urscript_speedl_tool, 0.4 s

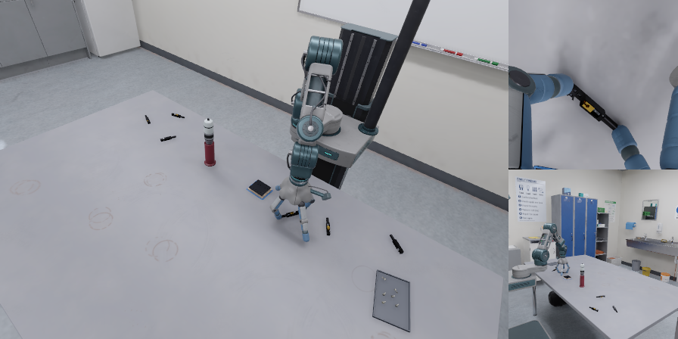R 184 766 630, 1 100 1, -94 1 -33, 66, tips 0 -41 157, 115 0 146, 0 44 157, -115 0 146. Base. Camera 785, 5 67 74, 100 -7 0

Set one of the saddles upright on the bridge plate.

speedl(in_tool([0.000, -0.001, -0.035, -0.02, 0.01, 0.00]), a=5)
rq_move(173)
set_thumb([0.000, 0.000, 0.000])
set_index([-0.004, 0.000, 0.004])
set_middle([0.000, 0.000, 0.000])
set_ring([-0.004, 0.000, -0.004])
set_base([0.000, 0.000, 0.000])
